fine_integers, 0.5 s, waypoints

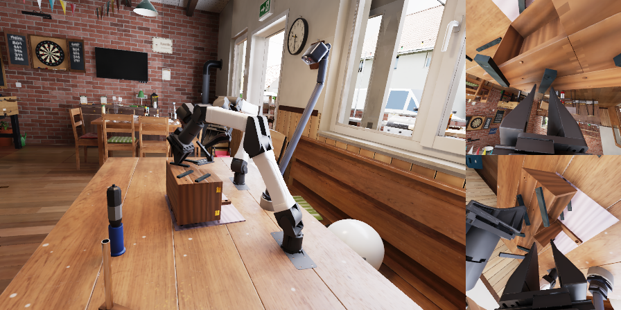R 289 -141 252, 42 44 -79, -51 -61 -61, 27. L 407 -84 190, 49 -39 -78, 62 79 0, 27. Camera 474 923 483, -28 -93 -24, -96 27 7
28908,-14118,25167,-23665,8737,-3407,2668,40696,-8414,18998,8121,23546,-2866,2660

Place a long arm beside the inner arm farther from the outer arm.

31297,-16888,23038,-23672,11127,-3266,2768,40813,-8542,21496,8025,23335,-3007,2660
